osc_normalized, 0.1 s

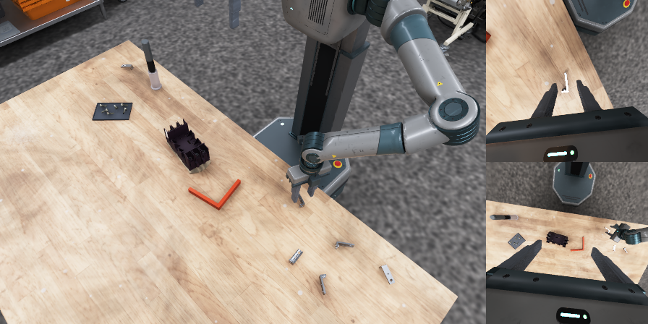R 522 -8 557, 0 0 -100, 0 100 0, 128. L 499 357 40, 0 0 -100, -93 37 0, 50. Base. Camera 1073 665 1083, -41 -42 -81, -72 69 0

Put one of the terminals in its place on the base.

[0.000, 0.000, 0.000, 0.000, 0.000, 0.000, -1.00, 0.002, 0.000, -0.028, 0.000, 0.000, 0.000, 0.22, 0.000, 0.000, 0.000]
